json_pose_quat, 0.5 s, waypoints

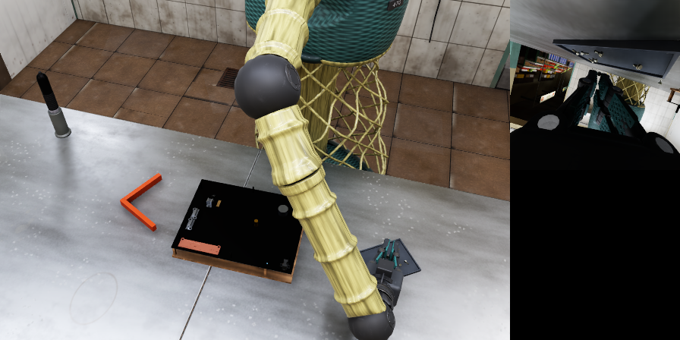R 635 -413 815, -48 82 -31, -86 -51 -3, 7. Base. Camera 959 -1036 1762, -55 41 -73, 60 80 0
{"arm": {"position": [0.635, -0.413, 0.815], "rotation": [0.301, -0.709, 0.390, 0.504], "gripper": 0.007}, "base": [0.000, 0.000, 0.000]}

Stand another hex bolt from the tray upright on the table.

{"arm": {"position": [0.601, -0.423, 0.840], "rotation": [0.217, -0.809, 0.353, 0.418], "gripper": 0.008}}
